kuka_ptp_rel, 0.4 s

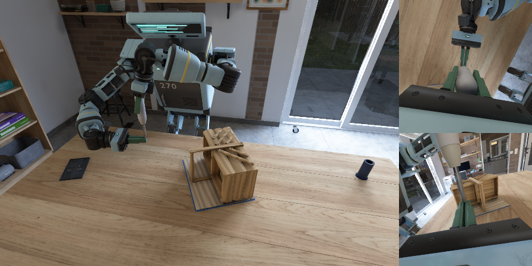R joints 84 31 -70 74 -26 65 85, 521 -28 946, -25 97 -3, 97 25 0, 2. L joints 123 12 -73 81 97 -94 -9, 520 -26 1095, 4 -26 -97, -99 -17 0, 34. Torso joints 413. Base. Camera 1213 364 1468, -82 -18 -54, -21 98 0

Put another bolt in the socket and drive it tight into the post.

R: GRIP(4.3)
L: PTP_REL {A1 0.38, A2 -0.20, A3 0.24, A4 -0.40, A5 0.24, A6 -0.37, A7 -0.06}
L: GRIP(23.6)
